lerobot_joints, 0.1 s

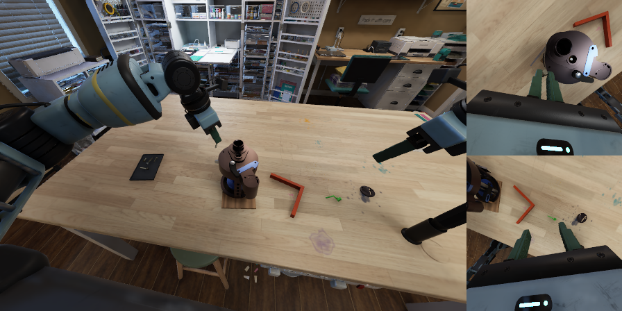R joints 135 64 -88 110 98 -82 12, 520 -295 272, 30 21 -93, 57 -82 0, 56. L joints 117 35 -75 95 85 -86 6, 580 133 213, 21 -24 -95, -79 -61 -2, 11. Torso joints 372. Base. Head 10 45. Camera 207 14 516, 70 12 -70, 17 -99 0
{"right_j1.pos": 135.2, "right_j2.pos": 64.4, "right_j3.pos": -87.5, "right_j4.pos": 110.4, "right_j5.pos": 97.6, "right_j6.pos": -81.7, "right_j7.pos": 12.5, "right_grip.pos": 51, "left_j1.pos": 116.7, "left_j2.pos": 35.4, "left_j3.pos": -74.5, "left_j4.pos": 94.9, "left_j5.pos": 85.4, "left_j6.pos": -86.2, "left_j7.pos": 6.1, "left_grip.pos": 10, "t1.pos": 372.0, "forward.pos": 0.0, "left.pos": 0.0, "turn_left.pos": 0.0, "pan.pos": 9.8, "tilt.pos": 44.8}

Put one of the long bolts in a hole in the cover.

{"right_j1.pos": 135.2, "right_j2.pos": 64.3, "right_j3.pos": -87.5, "right_j4.pos": 110.4, "right_j5.pos": 97.6, "right_j6.pos": -81.7, "right_j7.pos": 12.5, "right_grip.pos": 51, "left_j1.pos": 114.7, "left_j2.pos": 35.0, "left_j3.pos": -73.2, "left_j4.pos": 96.2, "left_j5.pos": 84.0, "left_j6.pos": -82.1, "left_j7.pos": 8.7, "left_grip.pos": 0, "t1.pos": 372.0, "forward.pos": 0.0, "left.pos": 0.0, "turn_left.pos": 0.0, "pan.pos": 9.7, "tilt.pos": 44.8}
